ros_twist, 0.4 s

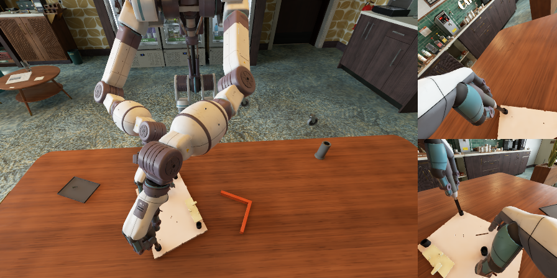R 693 -151 809, 32 41 -86, 63 -77 -13, 61, tips 22 2 153, 22 113 155, 9 54 92. L 888 -130 904, -1 8 -100, -86 51 5, 17, tips 23 -38 153, 34 -81 154, 8 -70 152. Base. Camera 1112 38 1487, -73 3 -68, 5 100 -2

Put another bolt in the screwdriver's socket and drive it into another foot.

right_twist: {linear: {x: 0.000, y: 0.000, z: 0.000}, angular: {x: 0.00, y: 0.00, z: 0.00}}
right_gripper: {position: 0.061}
right_thumb: {thumb_x: 0.000, thumb_y: 0.000, thumb_z: 0.000}
right_index: {index_x: 0.000, index_y: 0.000, index_z: 0.000}
right_middle: {middle_x: 0.000, middle_y: 0.000, middle_z: 0.000}
left_twist: {linear: {x: 0.000, y: -0.002, z: -0.013}, angular: {x: 0.00, y: 0.00, z: 0.00}}
left_gripper: {position: 0.002}
left_thumb: {thumb_x: 0.000, thumb_y: 0.000, thumb_z: 0.000}
left_index: {index_x: 0.000, index_y: 0.000, index_z: 0.000}
left_middle: {middle_x: -0.002, middle_y: -0.002, middle_z: 0.002}
cmd_vel: {linear: {x: 0.000, y: 0.000}, angular: {z: 0.000}}
